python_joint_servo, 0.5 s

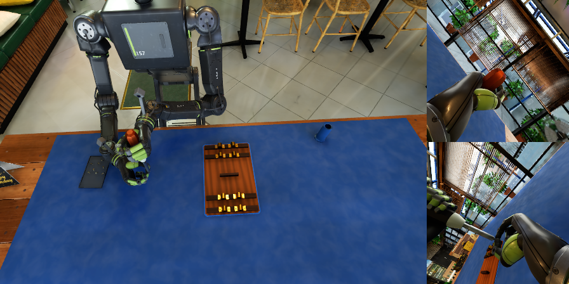R joints 14 10 -17 84 101 -33 7, 538 -5 124, 7 99 7, 100 -7 0, 0, tips 18 39 106, 20 52 108, 6 45 64, -11 43 57, -22 42 51. L joints 32 6 -50 105 -49 -54 149, 566 -50 305, 71 -69 12, -68 -72 -13, 0, tips 35 -64 102, 20 -37 68, 6 -36 68, -9 -32 64, -22 -30 62. Torso joints 390. Base. Camera 860 225 824, -53 0 -85, 4 100 -2
right.servo_j([0.250, 0.172, -0.304, 1.473, 1.769, -0.572, 0.127])
right.gripper.move(0.000)
right.move_thumb(0.018, 0.039, 0.106)
right.move_index(0.020, 0.052, 0.108)
right.move_middle(0.006, 0.045, 0.064)
right.move_ring(-0.011, 0.043, 0.057)
right.move_little(-0.022, 0.042, 0.051)
left.servo_j([0.560, 0.097, -0.874, 1.832, -0.858, -0.935, 2.603])
left.gripper.move(0.000)
left.move_thumb(0.035, -0.064, 0.102)
left.move_index(0.020, -0.037, 0.068)
left.move_middle(0.006, -0.036, 0.068)
left.move_ring(-0.009, -0.032, 0.064)
left.move_little(-0.022, -0.030, 0.062)
torso.move(0.390)
base.move(0.000, 0.000, 0.000)

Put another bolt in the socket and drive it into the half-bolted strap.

right.move_thumb(0.018, 0.043, 0.104)
right.move_index(0.020, 0.048, 0.106)
right.move_little(-0.021, 0.042, 0.051)
left.servo_j([0.554, 0.042, -0.870, 1.798, -0.926, -0.998, 2.600])
left.move_thumb(0.035, -0.066, 0.102)
left.move_index(0.022, -0.047, 0.057)
left.move_middle(0.005, -0.046, 0.059)
left.move_ring(-0.011, -0.043, 0.052)
left.move_little(-0.022, -0.041, 0.047)
